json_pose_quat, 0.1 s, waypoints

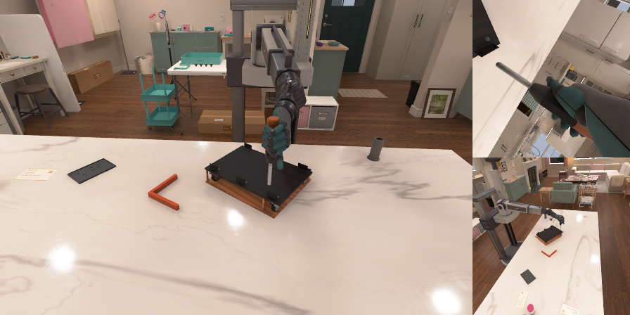R 854 -29 246, 50 -82 -27, 83 54 -13, 0, tips 63 97 78, 21 43 87, 5 34 80, -11 32 75, -28 39 72. Base. Camera 1437 -17 573, -85 -9 -52, -10 99 -1
{"arm": {"position": [0.854, -0.029, 0.246], "rotation": [0.503, 0.343, 0.720, -0.332], "gripper": 0.000, "thumb": [0.063, 0.097, 0.078], "index": [0.021, 0.043, 0.087], "middle": [0.005, 0.034, 0.080], "ring": [-0.011, 0.032, 0.075], "little": [-0.028, 0.039, 0.072]}, "base": [0.000, 0.000, 0.000]}

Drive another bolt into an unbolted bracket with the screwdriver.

{"arm": {"rotation": [0.502, 0.344, 0.722, -0.330], "thumb": [0.064, 0.095, 0.080], "index": [0.021, 0.041, 0.082], "middle": [0.005, 0.034, 0.074], "ring": [-0.011, 0.032, 0.070], "little": [-0.028, 0.038, 0.069]}, "base": [0.004, -0.056, 0.003]}
